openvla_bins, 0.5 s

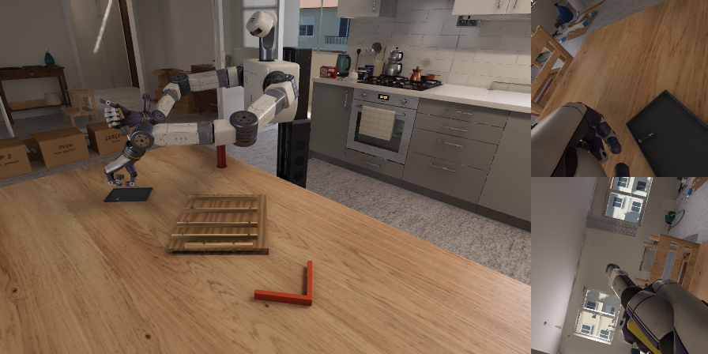R -578 -251 1161, 6 -1 -100, -99 14 -6, 0, tips 67 94 80, 21 40 81, 5 40 80, -11 38 78, -29 45 75. L -491 35 1073, -1 90 43, 100 3 -2, 4, tips 18 -33 106, 18 -61 108, 6 -44 74, -10 -40 66, -21 -39 59. Base. Camera 564, 1 -90 -43

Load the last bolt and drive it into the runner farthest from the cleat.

128 128 128 128 128 128 0 128 128 128 128 128 128 128 128 128 128 128 128 128 128 128 101 160 158 128 136 133 10 128 128 128 128 128 128 128 128 128 128 128 128 128 128 128 128 128 128
